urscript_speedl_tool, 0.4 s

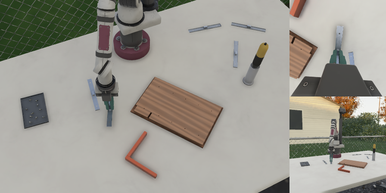R -137 1027 646, 0 100 0, -100 0 0, 7. Camera 1071, 0 83 56, 100 0 0

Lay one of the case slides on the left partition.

speedl(in_tool([0.006, -0.111, -0.015, 0.01, -0.01, -1.23]), a=5)
rq_move(255)
